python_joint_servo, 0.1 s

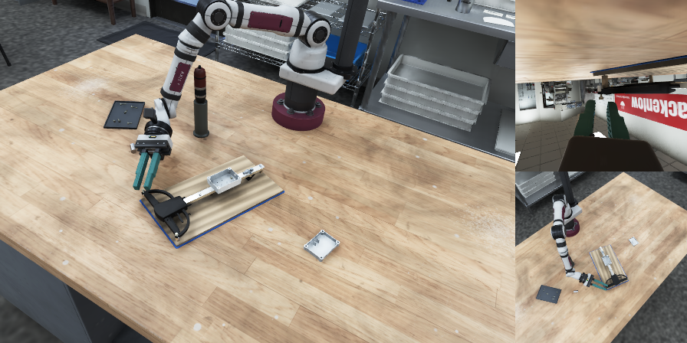R joints 35 71 86 90 77 10, 564 -145 810, 87 42 -26, -39 91 16, 15. Camera 1030 378 1448, -68 -33 -66, -50 86 8
arm.servo_j([0.612, 1.242, 1.495, 1.564, 1.340, 0.181])
arm.gripper.move(0.015)

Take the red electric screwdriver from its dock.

arm.servo_j([0.615, 1.213, 1.512, 1.552, 1.338, 0.195])
